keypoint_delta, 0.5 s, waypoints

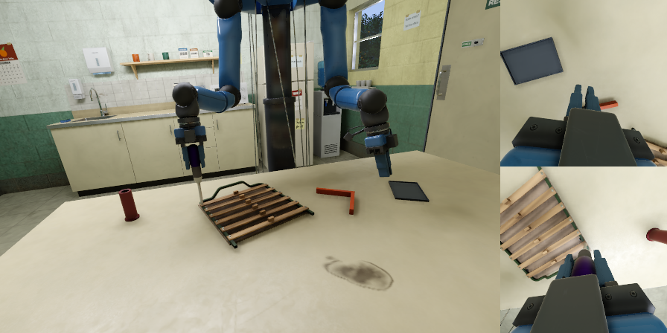R -200 240 738, 2 99 -15, -99 0 -16, 38. L 402 298 696, 18 96 -19, -72 0 -69, 11. Base. Camera 412, -3 33 94, 100 8 0

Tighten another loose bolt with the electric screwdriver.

R499498500492500499509500502 L500500499 B500500500
